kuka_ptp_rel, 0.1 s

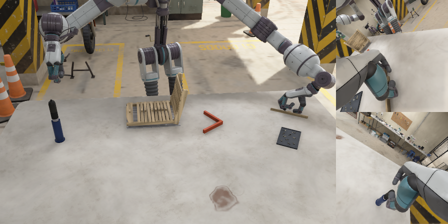R joints -30 43 58 124 54 -76 15, 341 -682 298, 5 0 -100, 91 -41 4, 14, tips 24 34 133, 26 83 135, 9 54 93. L joints 58 34 -46 36 85 -103 -145, 659 435 4, 3 -13 -99, 72 69 -7, 17, tips 24 -32 133, 26 -85 135, 9 -55 93. Torso joints 561. Base. Camera 1711 -815 966, -75 37 -54, 44 90 0

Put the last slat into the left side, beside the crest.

R: GRIP(14.6)
L: PTP_REL {A1 0.57, A2 -0.65, A3 -0.16, A4 -1.22, A5 -0.28, A6 0.03, A7 -0.43}
L: GRIP(17.9)
